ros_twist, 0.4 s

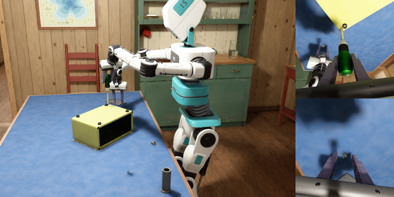R 472 -312 79, -5 -22 -97, 97 -25 1, 44. L 557 -97 309, 20 -51 -84, 93 35 1, 38. Base. Camera 600 1767 829, -15 -93 -33, -99 16 1

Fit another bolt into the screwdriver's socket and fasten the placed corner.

right_twist: {linear: {x: 0.000, y: 0.000, z: 0.000}, angular: {x: 0.00, y: 0.00, z: 0.00}}
right_gripper: {position: 0.044}
left_twist: {linear: {x: 0.001, y: 0.002, z: -0.012}, angular: {x: 0.00, y: 0.00, z: 0.00}}
left_gripper: {position: 0.000}
cmd_vel: {linear: {x: 0.000, y: 0.000}, angular: {z: 0.000}}
